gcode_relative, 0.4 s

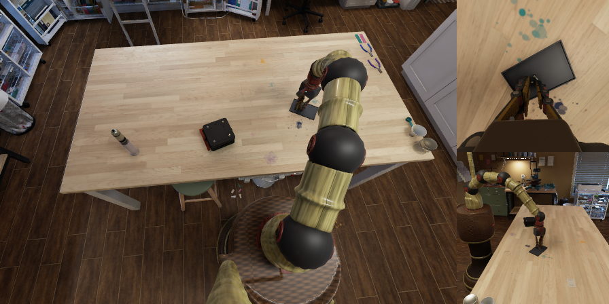R 718 -291 23, -1 0 -100, -83 -55 1, 15. Base. Camera 41 182 980, 41 -4 -91, -9 -100 0

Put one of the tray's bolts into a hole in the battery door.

G91 G1 X0.0 Y0.0 Z0.0 A0.0 B0.0 C0.0 S7.0
